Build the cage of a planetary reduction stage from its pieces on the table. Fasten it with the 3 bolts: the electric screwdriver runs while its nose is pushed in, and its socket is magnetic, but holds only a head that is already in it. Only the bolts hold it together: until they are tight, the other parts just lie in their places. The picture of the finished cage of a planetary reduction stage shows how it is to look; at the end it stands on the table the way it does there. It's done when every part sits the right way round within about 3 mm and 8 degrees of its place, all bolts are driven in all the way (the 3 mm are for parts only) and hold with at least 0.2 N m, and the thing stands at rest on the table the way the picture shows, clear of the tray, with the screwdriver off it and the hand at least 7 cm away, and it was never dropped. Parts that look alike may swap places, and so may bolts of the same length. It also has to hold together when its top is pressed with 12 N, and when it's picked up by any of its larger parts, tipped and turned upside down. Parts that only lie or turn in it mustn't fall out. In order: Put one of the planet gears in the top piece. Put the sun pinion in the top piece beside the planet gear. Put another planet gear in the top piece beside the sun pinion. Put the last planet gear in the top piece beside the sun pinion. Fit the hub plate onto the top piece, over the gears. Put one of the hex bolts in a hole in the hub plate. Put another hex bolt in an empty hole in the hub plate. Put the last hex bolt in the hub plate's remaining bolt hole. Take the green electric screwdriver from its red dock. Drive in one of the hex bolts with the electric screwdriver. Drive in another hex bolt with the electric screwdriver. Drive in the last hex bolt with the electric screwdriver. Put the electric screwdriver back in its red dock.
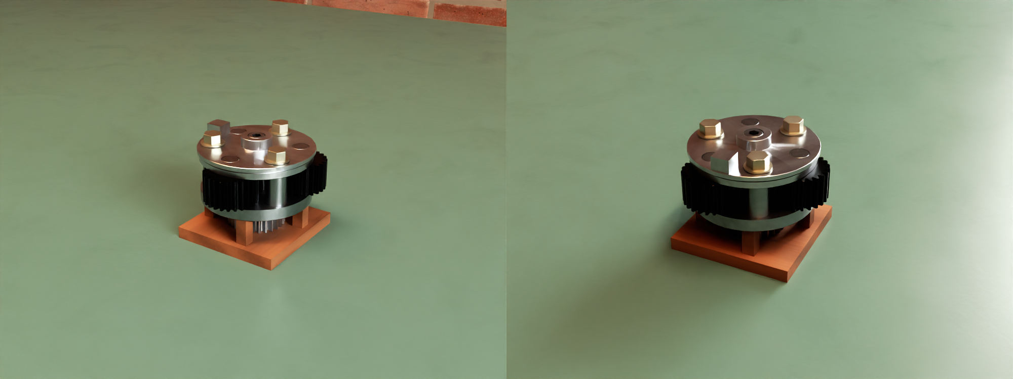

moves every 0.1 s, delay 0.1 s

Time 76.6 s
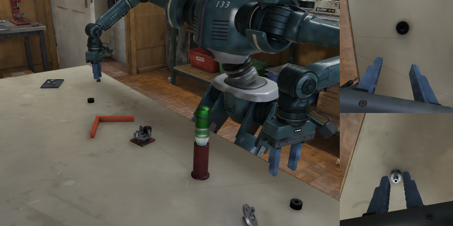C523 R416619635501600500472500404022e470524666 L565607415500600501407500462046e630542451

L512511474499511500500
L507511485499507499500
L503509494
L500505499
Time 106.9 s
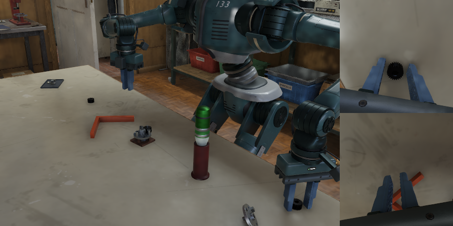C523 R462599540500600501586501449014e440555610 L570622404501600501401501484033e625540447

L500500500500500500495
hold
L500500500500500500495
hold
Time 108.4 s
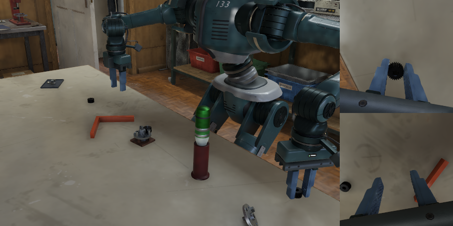C523 R449602549500600501557501418046e442554625 L569613408501600500401501484025e630541450

R457508530500538500500 L484490546500499500500
R458509529500537500500 L483492550
R461511527500535500500 L483493551501499500500
R467513523500529501500 L483493552
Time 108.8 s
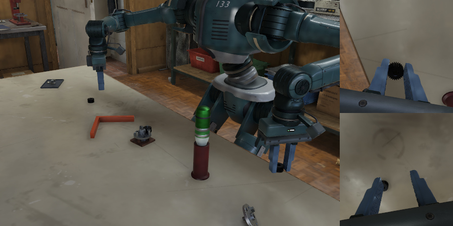C523 R433605560501600500511500401046e445553634 L563609425501600500401501483025e632541452

R476515517500521501500 L483493553501499500500
R486513510500512501500 L482493551501498500500
R494511504500505500500 L480494550
R499507501 L475495547501499501500
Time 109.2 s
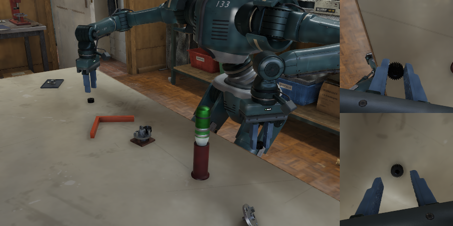C523 R422611568500600500477500403046e447553639 L556606447501600500402501481025e630540451

R500503500500500500500 L470496543500499501500
L464498540501498500500e442485468
L459499536501498500500
L456500535e425484477
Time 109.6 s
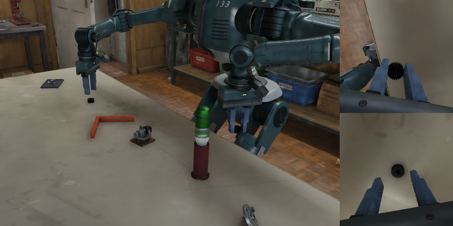C523 R422612568500600500476500403046e447553639 L544604466501600500402501479025e612536440

L456500535500498501500
L457498531500497500500
L455499529
L453501519501498501500
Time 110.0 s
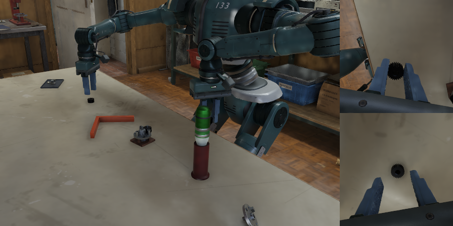C523 R422612568500600500476500403046e447555639 L526604481502600499403502476025e580531433

L452501507
L450500495500498501500
L449500487
L448500483500499501500e470499510
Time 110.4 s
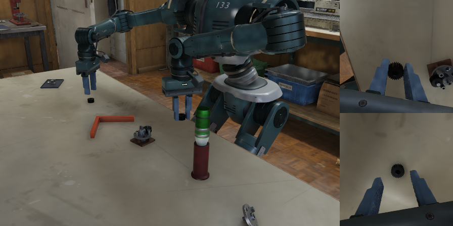C523 R422612568500600500476500403046e447555639 L503604485502600500404501473025e555531438

L451501483500499501500
L459505485
L471510489499499500500
L483510493
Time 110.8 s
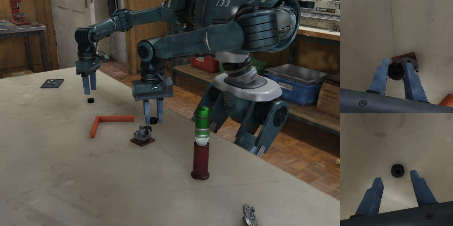C523 R422613568500600500476500403046e447554639 L484606479501600500404501472025e545532442

L493509496
L498506498500500501500
hold
hold
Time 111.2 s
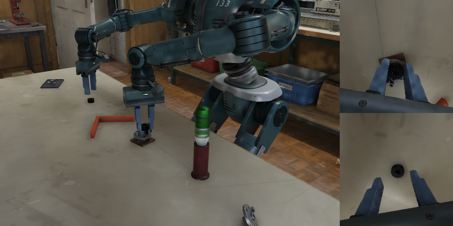C523 R422612568500600500476500403046e447554639 L481609477501600500404501471025e543534443

hold
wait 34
L500500500498500499500
L500501499494502498500
L500502499490504497500
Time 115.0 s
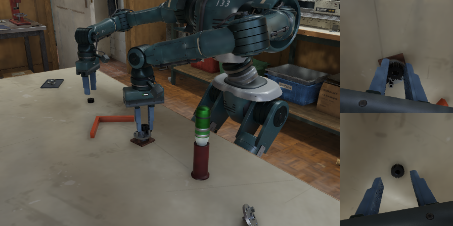C523 R422612568500600500476500403046e447554639 L481609477502600496404501472025e542533444

L500502499488504497500
L499502500490503497500
L499503500
L500505500498501499500
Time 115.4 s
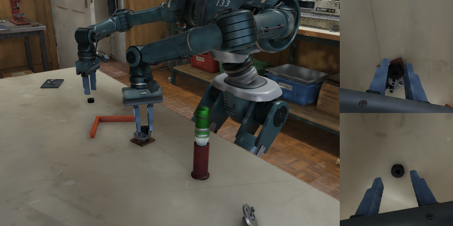C523 R422612568500600500476500403046e447554639 L480610477506598482403501476025e536532447

L500505500
L500505500
L500505500
L501505500
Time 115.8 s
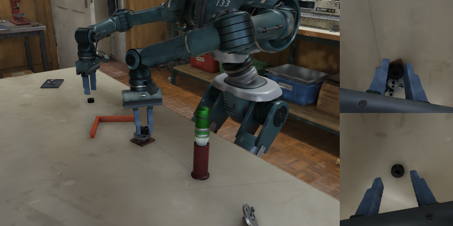C523 R422612568500600500476500403046e447554639 L481613477506598482403501477025e536533448

L500505500
L500505500
hold
hold
